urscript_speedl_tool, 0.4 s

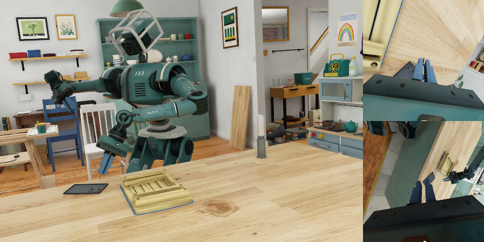R -549 156 1564, 51 77 -39, 74 -62 -27, 10. L -315 349 1139, -39 83 -39, -69 -55 -48, 6. Base. Camera 447, -1 16 99, 100 8 0

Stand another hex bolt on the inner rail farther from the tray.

speedl(in_tool([0.000, 0.000, 0.000, 0.00, 0.00, 0.00]), a=5) # right
rq_move(232) # right
speedl(in_tool([0.162, -0.030, -0.023, 0.37, -0.33, -0.94]), a=5) # left
rq_move(255) # left
set_base([0.000, 0.000, 0.000])
